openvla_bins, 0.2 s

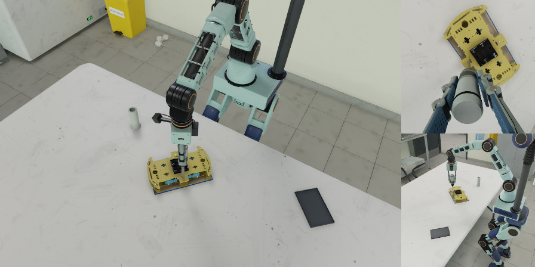R -62 76 1068, -3 63 77, 3 -77 63, 34. Base. Camera 1830, 3 -63 -77

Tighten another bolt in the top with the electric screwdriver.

128 128 128 128 128 128 37 128 128 128
